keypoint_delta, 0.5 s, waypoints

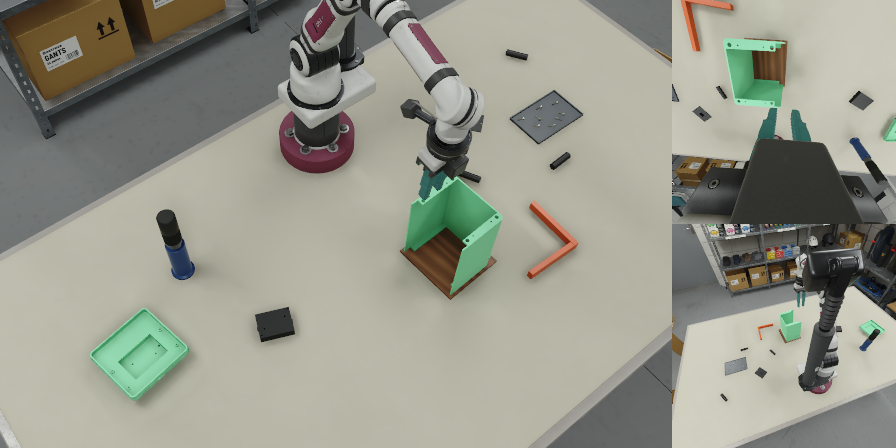R 171 1087 776, -6 99 10, -78 2 -63, 20. Camera 2135, 0 84 54, 100 0 0

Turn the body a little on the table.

R625585539474495523475493521
